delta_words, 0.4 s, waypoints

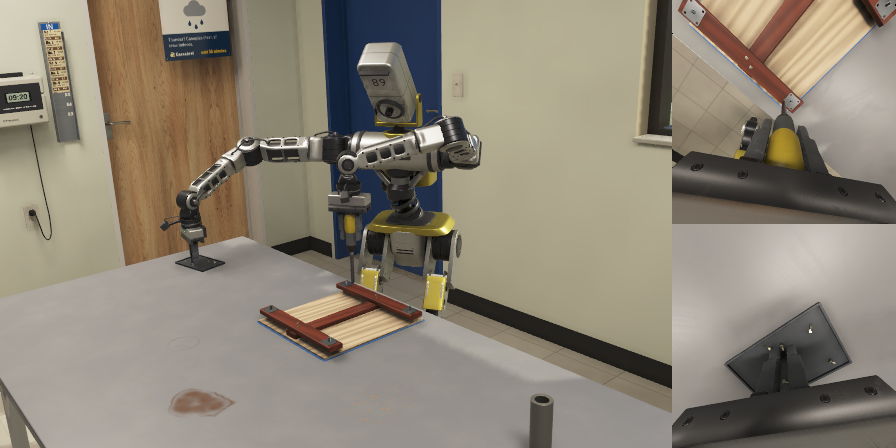R -509 754 2183, 0 100 0, -47 0 88, 10. L 12 591 1862, 0 100 -1, -93 0 38, 34. Base. Camera 1529, -1 29 96, 100 5 0

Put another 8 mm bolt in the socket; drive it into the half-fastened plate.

R down 2 tipaway 0 close 10 L down 7 tipaway 0 close 34 B500500500
